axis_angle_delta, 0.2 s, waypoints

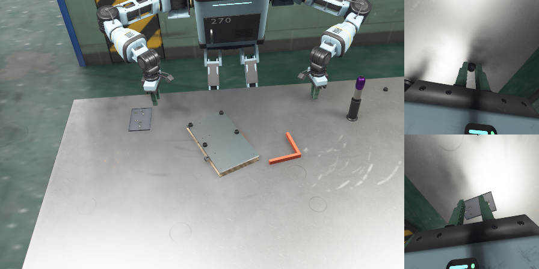R 480 -356 123, 0 0 -100, 98 -18 0, 32. L 402 350 23, 1 -1 -100, -98 -18 -1, 18. Base. Camera 1868 -92 1287, -70 -4 -71, 2 100 -8

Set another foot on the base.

right position: 0.0 0.0 0.0; rotation: -0.22 -0.92 0.33 0.1
left position: 0.1 -0.1 2.0; gripper: 1.5
base: 0.0 0.0 0.0
